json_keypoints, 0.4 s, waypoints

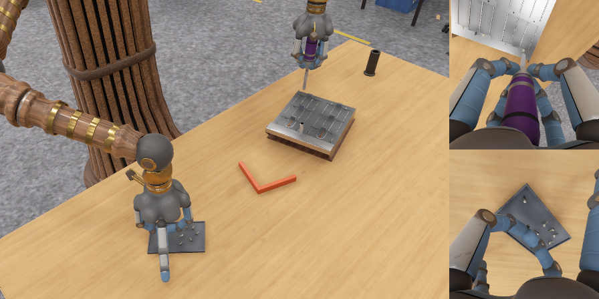R 726 -355 789, 0 -1 -100, 62 79 0, 0, tips 0 -8 163, 136 0 166, 0 7 163, -133 0 168. L 600 366 952, 2 -2 -100, -15 -99 1, 20, tips 0 21 177, 23 0 178, 1 -19 177, -17 0 178. Base. Camera 1260 -660 1630, -53 51 -68, 69 72 0
{"right": {"points": [725.4, -354.6, 909.4, 719.4, -363.2, 789.4, 731.8, -347.5, 789.4], "thumb": [0.0, -7.6, 162.6], "index": [136.2, 0.3, 165.9], "middle": [0.1, 7.2, 162.6], "ring": [-132.8, 0.1, 167.5]}, "left": {"points": [597.5, 368.2, 1071.5, 597.3, 346.4, 951.8, 603.3, 386.0, 951.2], "thumb": [0.0, 20.7, 177.0], "index": [22.9, 0.4, 177.6], "middle": [0.9, -19.0, 176.9], "ring": [-17.1, 0.5, 177.9]}, "base": [0.0, 0.0, 0.000]}

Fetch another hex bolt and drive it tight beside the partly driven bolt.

{"right": {"points": [705.4, -310.1, 903.2, 698.5, -317.7, 783.2, 711.4, -302.4, 783.2], "thumb": [0.0, -5.9, 161.4], "index": [138.8, 0.3, 164.3], "middle": [0.1, 5.1, 160.4], "ring": [-132.3, 0.1, 167.5]}, "left": {"points": [597.4, 368.1, 1073.0, 598.4, 353.5, 953.2, 602.2, 378.5, 952.9], "thumb": [3.0, 2.7, 166.1], "index": [-12.9, 3.2, 152.1], "middle": [5.0, 4.0, 162.0], "ring": [-0.1, -0.5, 167.9]}}
